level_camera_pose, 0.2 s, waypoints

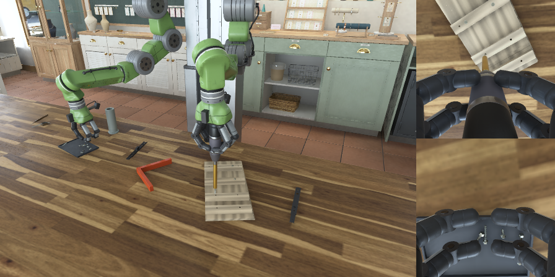R -508 563 1104, 5 100 7, 80 0 -61, 11, tips 18 -14 131, 18 13 130, -18 13 131, -18 -13 130. L 14 406 724, 4 100 4, 86 -1 -51, 11, tips 18 15 131, 18 -13 130, -18 -9 129, -18 10 130. Base. Camera 589, -1 46 89, 100 1 0
R373641526505600507580500439011t500500500i500500500m500500500r500500500 L503602431504600504586499449011t500500500i500500500m500500500r500500500 B500500500

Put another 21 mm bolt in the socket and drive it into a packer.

Rm500500499 L504602431504600504586499449000t500495497i499507495m499505497r499494497
